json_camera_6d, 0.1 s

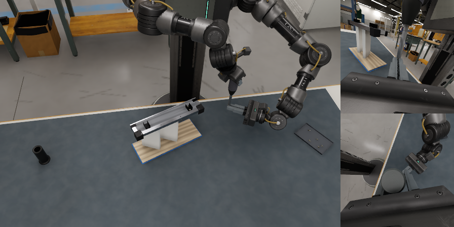R 260 -136 1132, 41 28 87, 63 60 -49, 37. L 267 -29 1260, -93 -28 22, 36 -73 58, 3. Base. Camera 1099, 1 -62 -78
{"right": {"position": [0.260, -0.136, 1.132], "rotation": [0.659, -0.749, -0.072, 0.630, 0.602, -0.491], "gripper": 0.037}, "left": {"position": [0.267, -0.029, 1.260], "rotation": [0.001, -0.622, -0.783, 0.357, -0.731, 0.581], "gripper": 0.003}, "base": [0.000, 0.000, 0.000]}

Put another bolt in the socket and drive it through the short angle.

{"right": {"position": [0.259, -0.135, 1.134], "rotation": [0.663, -0.745, -0.068, 0.630, 0.605, -0.487], "gripper": 0.027}, "left": {"position": [0.268, -0.031, 1.257], "rotation": [0.008, -0.621, -0.784, 0.358, -0.730, 0.582], "gripper": 0.005}, "base": [0.000, 0.000, 0.000]}
